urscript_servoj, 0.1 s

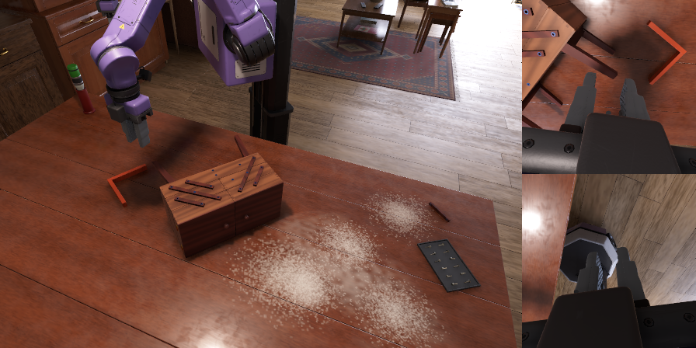R joints 155 89 36 119 -42 -122 89, 403 -399 271, 0 -1 -100, -28 -96 1, 20. L joints 159 -7 -24 115 35 -58 21, 437 361 272, 0 0 -100, 62 -78 0, 30. Torso joints 762. Base. Camera 436 1086 785, -31 -65 -69, -91 41 3
servoj([2.6987, 1.5534, 0.6237, 2.0742, -0.7320, -2.1363, 1.5457]) # right
rq_move(201) # right
servoj([2.7665, -0.1233, -0.4108, 2.0016, 0.6116, -1.0085, 0.3658]) # left
rq_move(174) # left
set_torso([0.762])
set_base([0.000, 0.000, 0.0000])

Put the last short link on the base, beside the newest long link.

servoj([2.8226, 1.4304, 0.4630, 2.0619, -0.7319, -1.9926, 1.4519]) # right
servoj([2.8081, -0.1212, -0.4640, 2.0557, 0.6091, -1.0002, 0.3343]) # left
set_torso([0.759])
set_base([-0.017, 0.000, 0.0000])
